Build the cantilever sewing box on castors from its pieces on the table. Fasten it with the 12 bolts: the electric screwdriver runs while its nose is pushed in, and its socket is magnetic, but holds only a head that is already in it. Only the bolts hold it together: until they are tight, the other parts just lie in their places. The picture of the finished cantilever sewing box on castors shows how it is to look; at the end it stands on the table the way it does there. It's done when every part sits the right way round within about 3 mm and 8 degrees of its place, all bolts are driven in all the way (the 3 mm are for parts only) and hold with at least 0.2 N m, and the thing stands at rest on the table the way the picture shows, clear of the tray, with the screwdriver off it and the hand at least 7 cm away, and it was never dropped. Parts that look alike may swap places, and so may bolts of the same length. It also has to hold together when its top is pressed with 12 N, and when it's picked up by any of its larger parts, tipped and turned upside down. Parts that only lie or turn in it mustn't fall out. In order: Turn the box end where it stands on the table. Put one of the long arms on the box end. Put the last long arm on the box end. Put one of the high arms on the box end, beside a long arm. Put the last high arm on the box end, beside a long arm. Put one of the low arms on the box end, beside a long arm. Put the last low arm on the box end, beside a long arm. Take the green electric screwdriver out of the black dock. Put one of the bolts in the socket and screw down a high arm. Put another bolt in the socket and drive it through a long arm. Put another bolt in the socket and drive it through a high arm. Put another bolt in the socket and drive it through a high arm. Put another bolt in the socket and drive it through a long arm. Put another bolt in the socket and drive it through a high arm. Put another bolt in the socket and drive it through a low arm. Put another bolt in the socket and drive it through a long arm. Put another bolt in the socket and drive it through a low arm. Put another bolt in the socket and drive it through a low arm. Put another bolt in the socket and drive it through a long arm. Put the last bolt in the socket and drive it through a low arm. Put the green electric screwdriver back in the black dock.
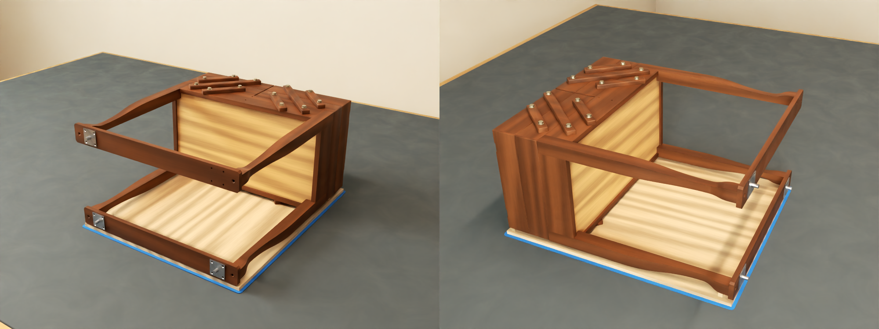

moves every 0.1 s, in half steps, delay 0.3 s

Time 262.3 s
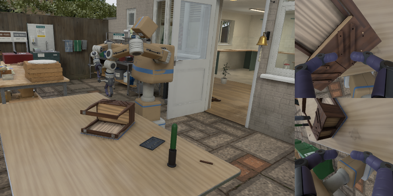C515 R400588731532570436469571563023t500480630i500520631e404526826 L433606644491599510448487585023t500520630i500481631e486516615

L512464512534500513500
L513466510534500513500
L515468511532502512500
L514466513533502515500
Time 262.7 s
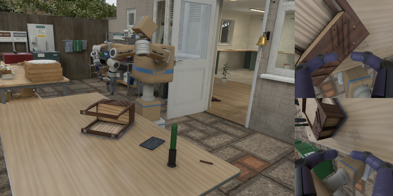C515 R400588731532570436469571563023t500480630i500520631e404526826 L435600647482594530451465580023t500520630i500481631e499518606

L514468513531500514500
L515470511531500514500
L513474510525500512500
L510480507518500508500
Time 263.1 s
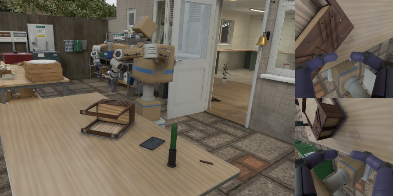C515 R400588731532570436469571563023t500480630i500520631e404526826 L437593650474583550456444570023t500520630i500481631e510523600

L506488505512500503500
hold
hold
hold
